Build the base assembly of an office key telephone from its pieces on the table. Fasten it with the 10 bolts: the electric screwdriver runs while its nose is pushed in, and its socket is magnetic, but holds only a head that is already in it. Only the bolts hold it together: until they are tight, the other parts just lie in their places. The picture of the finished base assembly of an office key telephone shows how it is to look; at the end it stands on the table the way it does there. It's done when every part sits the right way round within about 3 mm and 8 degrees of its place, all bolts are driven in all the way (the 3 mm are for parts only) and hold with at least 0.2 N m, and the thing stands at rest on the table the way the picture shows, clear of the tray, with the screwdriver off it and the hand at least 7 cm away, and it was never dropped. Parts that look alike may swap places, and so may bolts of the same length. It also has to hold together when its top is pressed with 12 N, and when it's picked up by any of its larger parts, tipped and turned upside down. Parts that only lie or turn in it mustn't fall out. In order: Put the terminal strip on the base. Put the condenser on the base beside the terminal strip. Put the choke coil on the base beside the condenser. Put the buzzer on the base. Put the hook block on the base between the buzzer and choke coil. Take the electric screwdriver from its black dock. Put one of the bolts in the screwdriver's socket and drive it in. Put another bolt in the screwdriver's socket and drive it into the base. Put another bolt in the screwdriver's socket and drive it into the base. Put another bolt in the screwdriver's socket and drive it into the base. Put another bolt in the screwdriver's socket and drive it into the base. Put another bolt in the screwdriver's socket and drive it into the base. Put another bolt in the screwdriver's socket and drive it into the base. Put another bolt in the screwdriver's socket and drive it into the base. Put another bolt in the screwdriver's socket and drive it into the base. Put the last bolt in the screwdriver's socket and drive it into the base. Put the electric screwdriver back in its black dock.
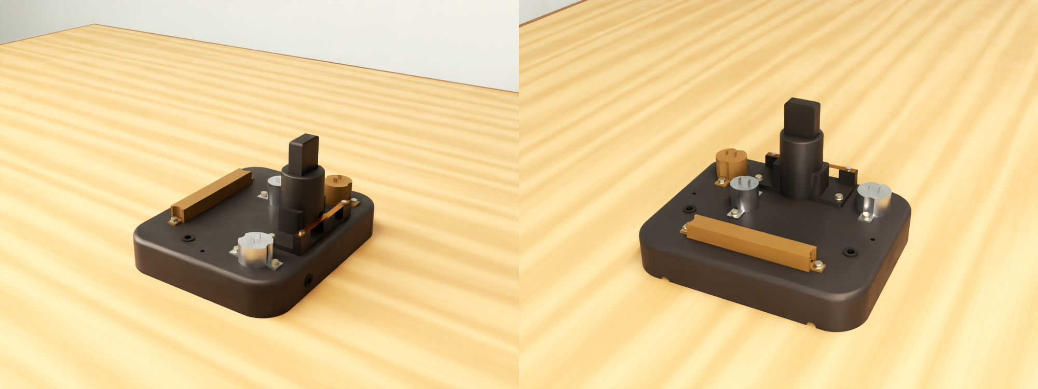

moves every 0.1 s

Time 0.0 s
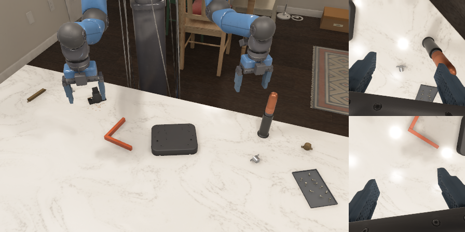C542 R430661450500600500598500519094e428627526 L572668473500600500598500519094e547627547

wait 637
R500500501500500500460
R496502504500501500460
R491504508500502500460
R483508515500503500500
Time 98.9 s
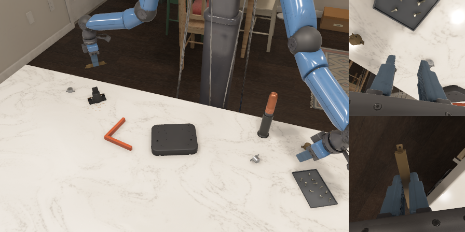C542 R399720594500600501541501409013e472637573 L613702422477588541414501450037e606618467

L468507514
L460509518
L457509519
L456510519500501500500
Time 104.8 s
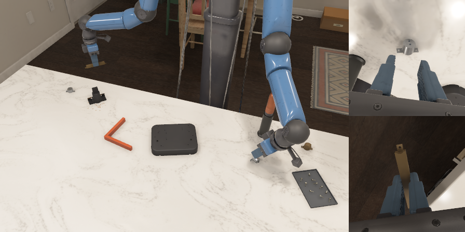C542 R398720595500600501541500409013e472637573 L581715436477588541413501450037e590631485

L502508497
L503513496
L503516497
L502515499
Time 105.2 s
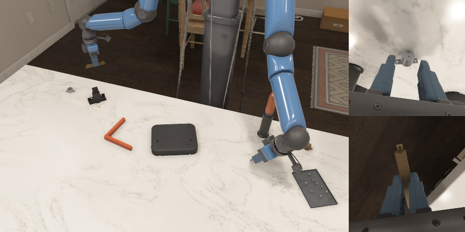C542 R398720594500600501541500409013e472637573 L582721435477588541413501450037e591628479

L500513501500501500500
L499510502
L499507502
L499505502
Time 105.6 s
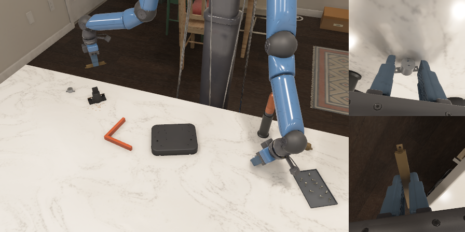C542 R398720595500600501541500409013e472637573 L582725435478588542413501451037e591626475

L499503501
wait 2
L500499500500500500462
hold
L500500500
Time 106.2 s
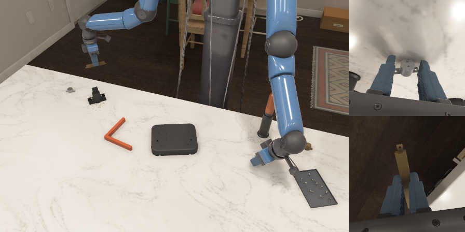C542 R398720595500600501541500409013e472637573 L581725436478588541413501451037e591625475

hold
hold
hold
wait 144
L500498500
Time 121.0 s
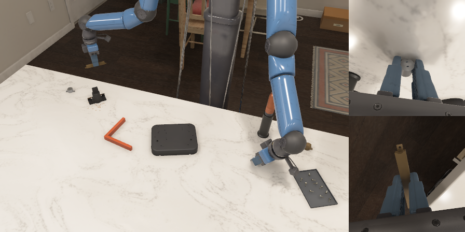C542 R398720595500600501541500409013e472637573 L581725435478588541413501451021e591625475

L499494500
L497490501500497500500
L494486503501493499500
L488483504503485497500
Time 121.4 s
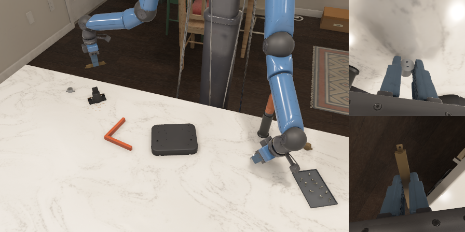C542 R398720594500600501541501409013e472637573 L580721436476588540415502447021e590629481

L480484506506476495500
L474487508508469494500
L470489509510464493500
L469491509512461493500
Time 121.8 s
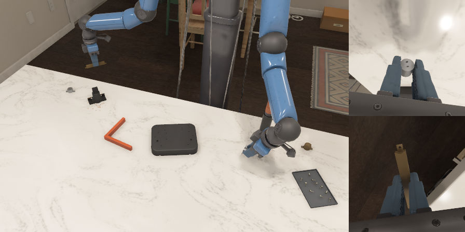C542 R398720595500600501541501409013e472637573 L570715439468587537447516416021e588633491

L469493509514461494500
L469493510515461495500
L468492511516462495500
L468491511518462495500
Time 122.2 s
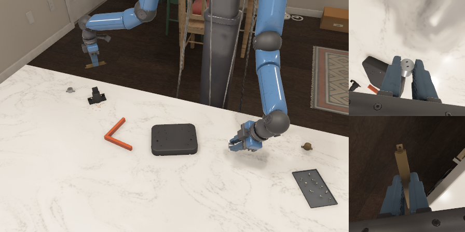C542 R398720594500600501541501409013e472637573 L556712444455583533504538408021e587636499

L469490511519462495500
L469491511520463496500
L467492510521464497500
L466493509522465498500
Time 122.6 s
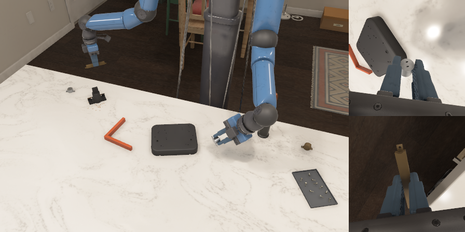C542 R398720595500600501541500409013e472637573 L541708448444578528552560439021e586638507

L466493509524465498500
L467496510525465498500
L469499510526467499500
L470499510527468500500
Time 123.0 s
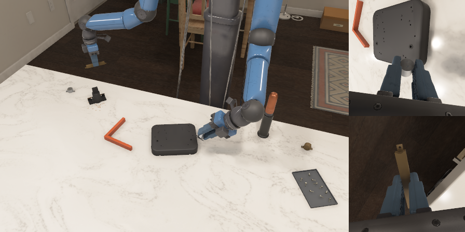C542 R398720595500600501541501409013e472637573 L527707453433570524572569498021e585638512

L469497509528468500500
L468497509529469500500
L468497509530471500500
L468498510531472501500
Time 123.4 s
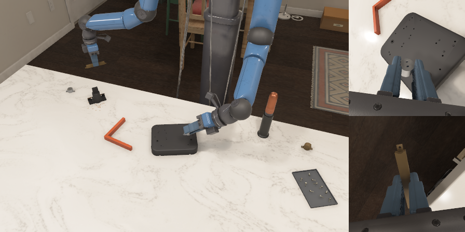C542 R398720595500600501541501409013e472637573 L513706457424562519560556558021e585638514

L467498510532472502500
L469499510532474502500
L472501509531476502500
L477505507526481502500
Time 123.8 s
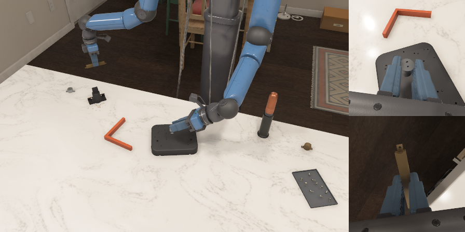C542 R398720595500600501541501409013e472637573 L499705462416552515528519594021e584638515

L483508506519486502500
L490509504512492502500
L496509502505496501500
L499506500501499500500
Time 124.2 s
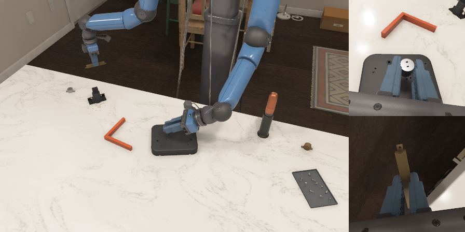C542 R398720595500600501541500409013e472637573 L494709464413547513514500599021e582638513

hold
hold
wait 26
L500500500
L500501500
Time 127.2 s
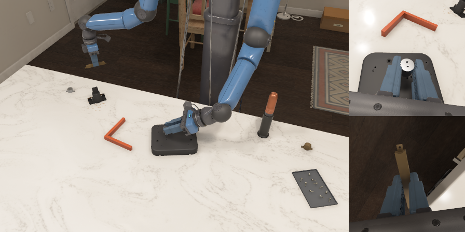C542 R398720595500600501541500409013e472637573 L494710464413548513514500599021e581638512

L500503499
L500506499
L500508499
L501509499
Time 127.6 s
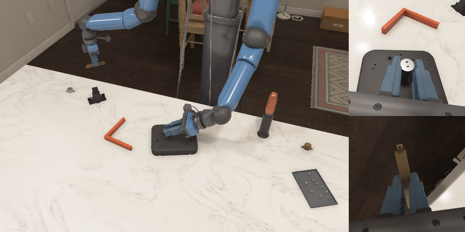C542 R398720595500600501541500409013e472637573 L494712463413548513514500599021e580638510

L501508499
L501507499
L500506499
L500505500
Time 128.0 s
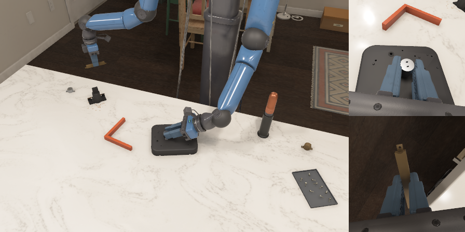C542 R398720595500600501541500409013e472637573 L494716463413547513515500599021e578637508

L500503501
L500503500
hold
hold
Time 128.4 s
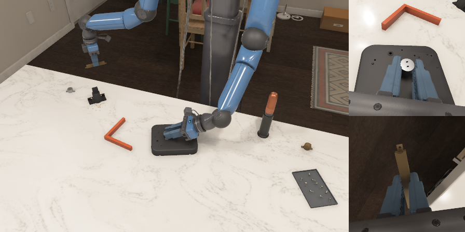C542 R399720595500600501541500409013e472637573 L494716463413547513515500599021e578637507

hold
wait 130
L500503500500500500515
L500503500500500500510
hold
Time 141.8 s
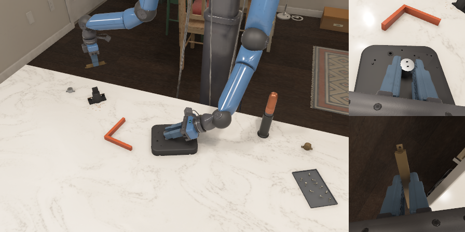C542 R399720595500600501541500409013e472637573 L494717463412547513515500599026e578637506

hold
hold
hold
hold
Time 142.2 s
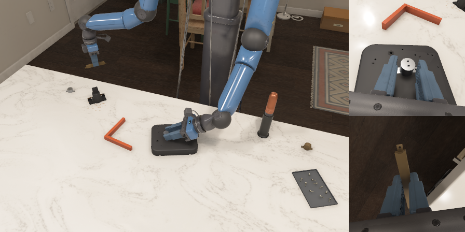C542 R398720595500600501541500409013e472637573 L494717463413547513515500599031e578637506

R502499496500498500500 L500499501
R505497491500495500500 L499495500
R510494482500491500500 L501489499500499499500
R515492473500486500500 L506484498501499499511
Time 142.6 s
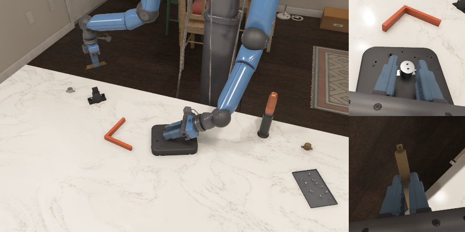C542 R400719592500600501545501411013e475638572 L494715463413547513515500599031e579637509

R519489466500482500500 L514482495501498499500
R522487461499480500500 L522483490501496498500
R523486458499478500500 L530485485501494496500
R523486457499478499500 L537487480501493496500
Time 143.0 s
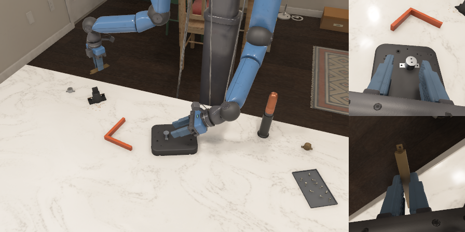C542 R409713574500600501571501430013e488639568 L503707458414551508508498600042e585639516

R521486457499478499500 L541490477501492496500
R520486457499478500500 L543492476501491495500
R522486456500478500500 L544492477501491495500
R524487455500478500500 L546490478501491496500
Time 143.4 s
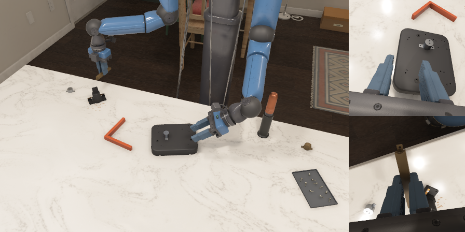C542 R419707554500600501590501457013e497639569 L522703448418557498495497600042e587639521

R524487455499478499500 L546488478501490496500
R522487455499478499500 L544487476501490496500
R521487456499478499500 L544487476501491496500
R522487456499478499500 L545488476500491497500
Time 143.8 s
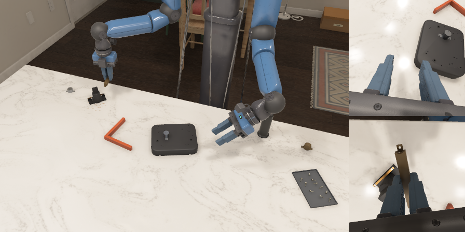C542 R429701535500600501599500490013e499638573 L542697438422561487481496598042e588639522

R523487456499478499500 L545490478500490497500
R525488457499478499500 L544492481500490497500
R527492458499478500500 L544494487500490498500
R529498459499478500500 L545497494500490498500
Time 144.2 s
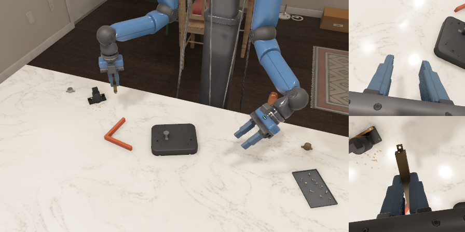C542 R440696516499600501597500523013e495639573 L561694430427564476466497594042e588639521

R532503461499478499500 L545502502500490499500
R535507462499478499500 L545507510499490499500
R536509463499478499500 L545509515499490499500
R535511463500477499500 L545509517499490499500
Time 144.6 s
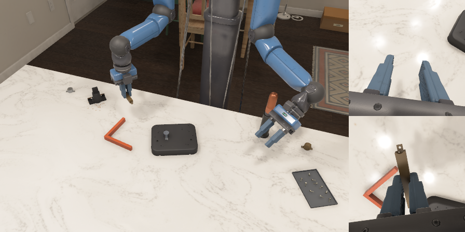C542 R452698501499600501586500550013e491639570 L579695432432565466453498588042e587639524

R534511462500478499500 L546511517499490499500
R535509461499478499500 L546514516499490500500
R535508461499478500500 L546515516499490501500
R535508461499478500500 L546513516499490500500
